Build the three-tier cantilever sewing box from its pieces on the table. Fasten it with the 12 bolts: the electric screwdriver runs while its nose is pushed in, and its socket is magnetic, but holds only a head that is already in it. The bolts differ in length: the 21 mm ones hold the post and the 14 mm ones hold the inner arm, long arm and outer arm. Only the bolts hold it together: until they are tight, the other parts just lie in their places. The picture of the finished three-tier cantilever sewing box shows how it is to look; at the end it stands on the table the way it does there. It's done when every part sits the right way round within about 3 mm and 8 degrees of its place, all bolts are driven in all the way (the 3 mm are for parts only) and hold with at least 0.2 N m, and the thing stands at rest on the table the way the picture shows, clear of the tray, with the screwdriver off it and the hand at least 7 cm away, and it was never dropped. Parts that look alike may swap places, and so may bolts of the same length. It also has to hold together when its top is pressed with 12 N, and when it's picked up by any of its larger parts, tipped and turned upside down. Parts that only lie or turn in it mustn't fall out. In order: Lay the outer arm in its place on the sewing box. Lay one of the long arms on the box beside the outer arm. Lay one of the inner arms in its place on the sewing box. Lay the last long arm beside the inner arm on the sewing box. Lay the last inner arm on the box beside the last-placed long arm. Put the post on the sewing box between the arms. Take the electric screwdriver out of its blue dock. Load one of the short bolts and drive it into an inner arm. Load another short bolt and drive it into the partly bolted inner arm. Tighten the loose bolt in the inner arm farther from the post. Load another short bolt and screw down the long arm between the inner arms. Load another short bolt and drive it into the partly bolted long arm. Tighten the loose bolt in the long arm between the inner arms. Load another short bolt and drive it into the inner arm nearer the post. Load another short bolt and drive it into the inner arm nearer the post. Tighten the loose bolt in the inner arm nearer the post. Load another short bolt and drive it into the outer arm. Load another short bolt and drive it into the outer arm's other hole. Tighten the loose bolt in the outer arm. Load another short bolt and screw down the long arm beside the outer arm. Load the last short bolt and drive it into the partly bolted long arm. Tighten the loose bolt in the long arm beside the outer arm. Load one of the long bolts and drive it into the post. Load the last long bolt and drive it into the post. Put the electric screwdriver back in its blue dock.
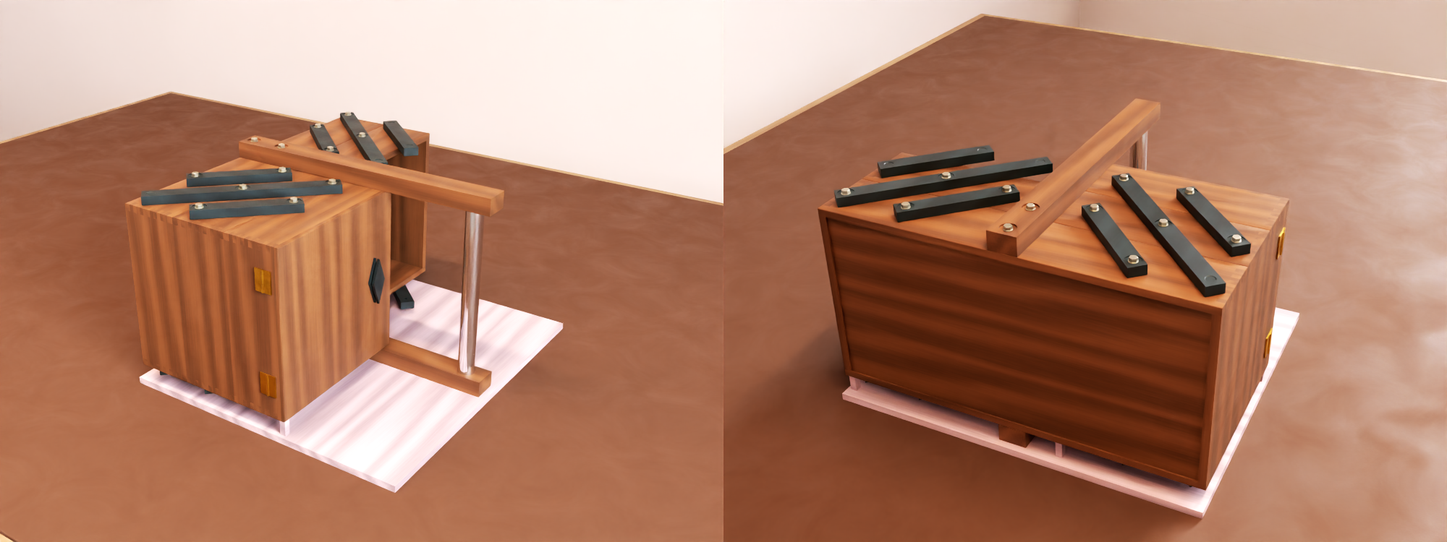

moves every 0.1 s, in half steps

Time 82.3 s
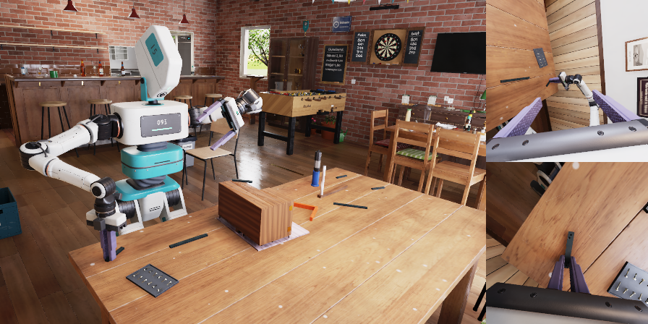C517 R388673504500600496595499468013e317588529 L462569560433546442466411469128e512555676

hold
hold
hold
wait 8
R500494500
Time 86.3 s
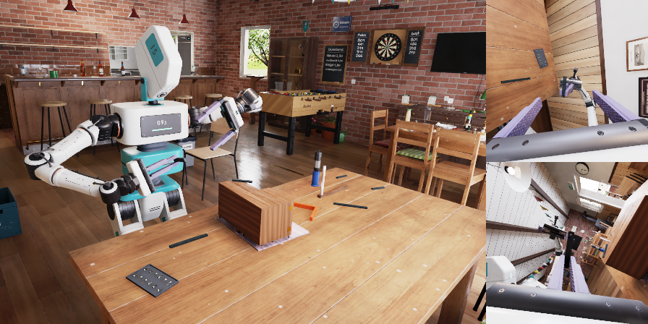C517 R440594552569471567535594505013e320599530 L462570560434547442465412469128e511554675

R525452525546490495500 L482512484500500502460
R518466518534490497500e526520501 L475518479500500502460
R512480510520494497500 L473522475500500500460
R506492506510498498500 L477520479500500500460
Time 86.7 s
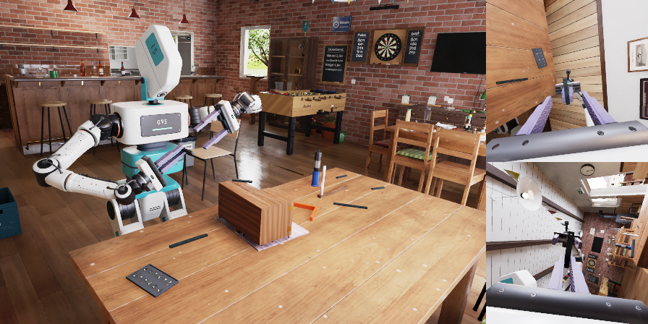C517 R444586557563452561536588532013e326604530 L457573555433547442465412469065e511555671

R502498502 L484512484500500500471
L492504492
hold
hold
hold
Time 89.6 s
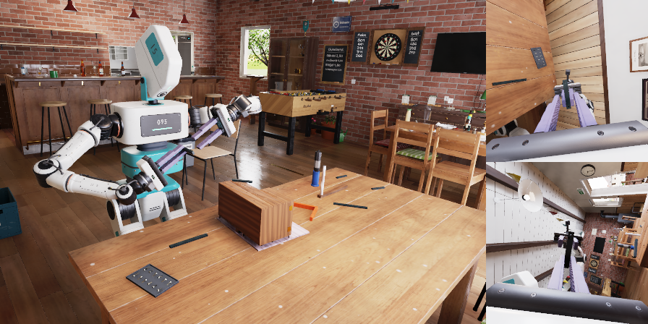C517 R445585557563451560536587533013e326605530 L454576552433547442465412469036e511555668

L477520479
L477520477500502500500
L478518483
L484512488
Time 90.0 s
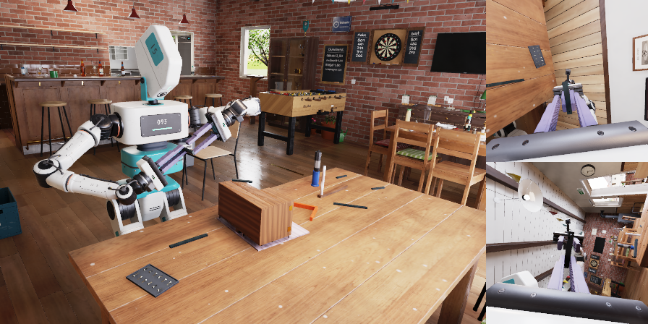C517 R444585557563451560536587533013e326605531 L449580548432547443465412469036e510556663

L488508492500500500490
L494504494
L498502498500500500473
hold
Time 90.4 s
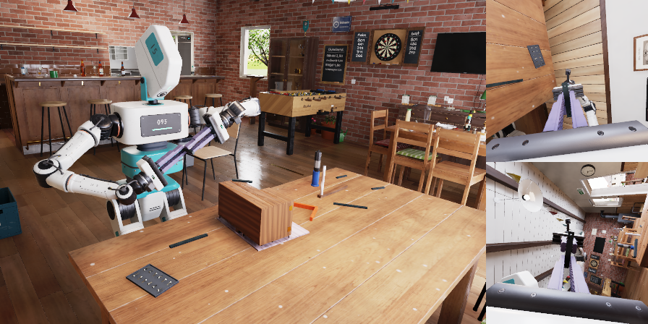C517 R444585557563451560536587533013e326605531 L448581547432547443465412469013e510557661

L500500500
hold
L500500500502500500493
hold
L500500500500500500500
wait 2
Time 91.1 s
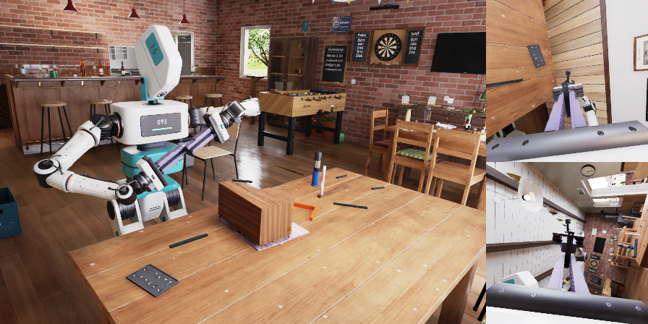C517 R444585557563451560536587533013e326605531 L448581547432547443465412469013e510557661

hold
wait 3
Le511608478
hold
hold
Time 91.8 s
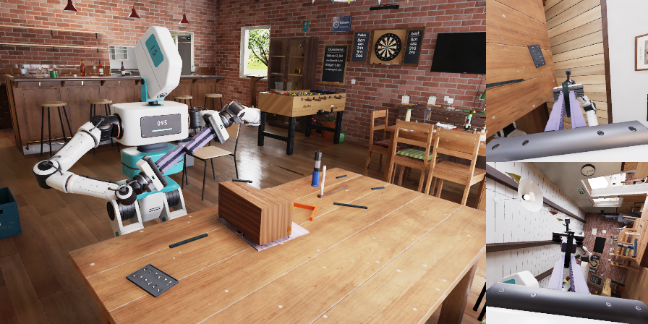C517 R445585557563451560536587533013e326605530 L448581547432547443464412469013e511569658

hold
hold
hold
hold
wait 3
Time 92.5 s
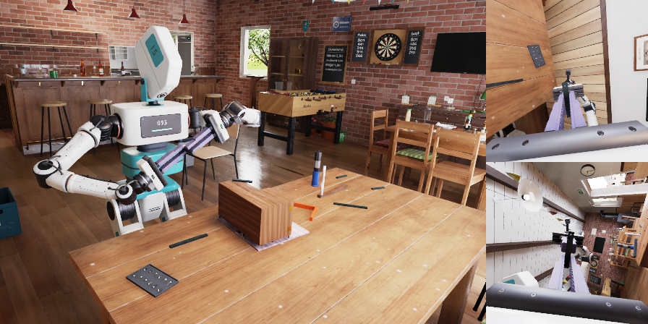C517 R444585557563451560536587533013e326605530 L448581547432547443465412469013e511570658

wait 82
R500500500500500500514
R500500500500500500513
hold
hold
hold
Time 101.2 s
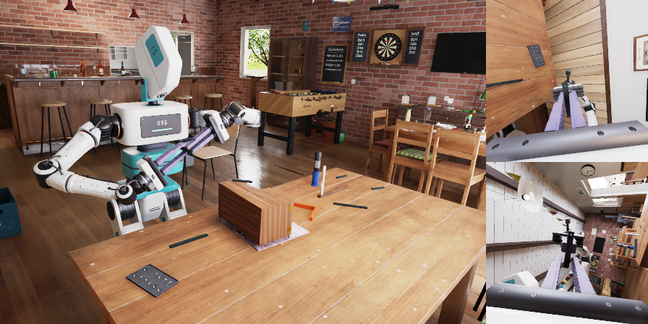C517 R444585557563451560536587533026e326605530 L448581547432547443465412469013e511570658

hold
R500500500500500500510
hold
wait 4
R498504496
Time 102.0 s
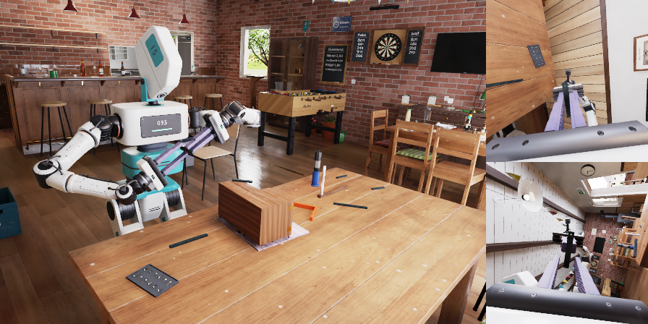C517 R444585557563451560536587533036e326605530 L448581547432547443465412469013e511570658

R490508490
R480516481 L500502500
R467524469e484488504 L502504502502500500500
R461530463496502498500 L510508506508498496500
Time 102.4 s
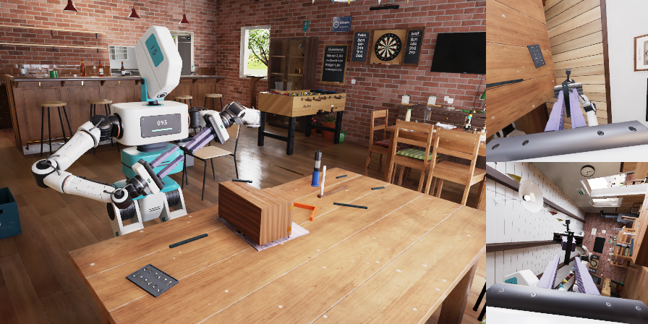C517 R440589553563451560536587533036e323604531 L448582547432547444465412469013e511570658

R463532463488508498500 L524518513516494492500
R471530467478516495500 L544532519526488489500
R481520471466522493500 L563546526536484485500
R491514476456528493500 L575556534545480481500
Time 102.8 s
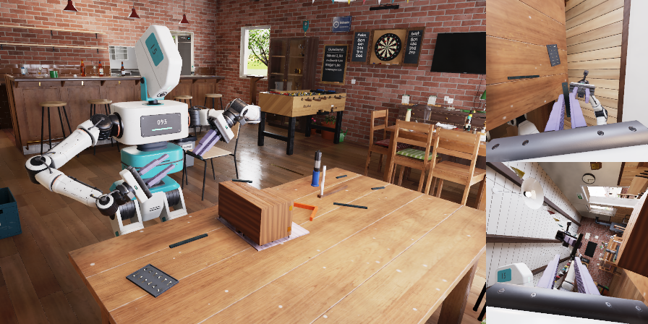C517 R434595545568459560542590514036e318601532 L457589550441562449462422450013e511565659

R495512480452530493500 L581562538547478477500
R497512480448528493500 L581562540547476475500
R499510480446526493500 L583562538545474473500
R497508480446524493500 L585560536543472471500
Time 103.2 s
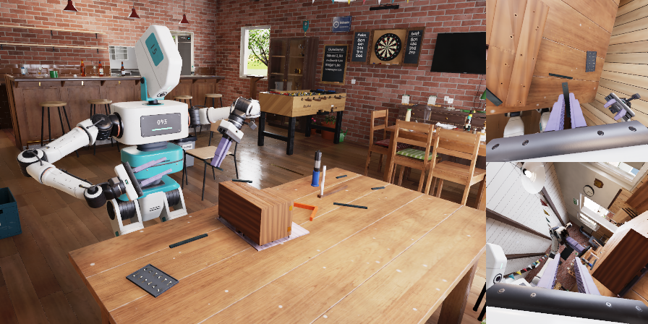C517 R433597540579477557545584470036e311596534 L475604558462586466463452421013e509558658

R495508480444522495500 L587558540541470469500e485468478
R497508480444518495500 L585556542539470469500
R497510478444516495500 L579556540535472471500
R497510478442514496500 L567554532527476475500
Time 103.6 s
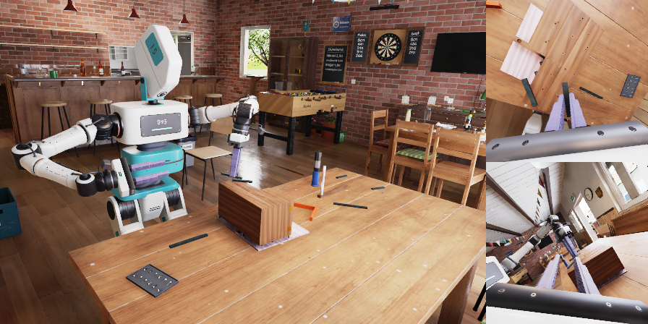C517 R432599534587496550542561432036e305590535 L494618567487598487476485404013e506553653

R497508478440512498500 L547548523519482480500
R495508480440508498500 L528536517510490486500
R495510478442506498500 L512526508504496492500
R495510478442504500500 L504516502
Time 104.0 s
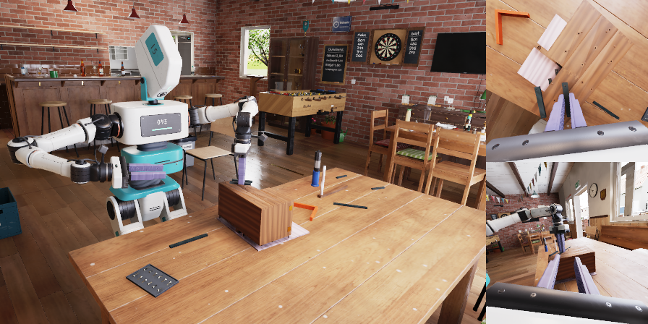C517 R431600529590516541537523410036e302585537 L502626571499600496483496401013e506554651

R495510478440502502500
R495508480440498502500
R493508478440496502500
R491508476440494504500
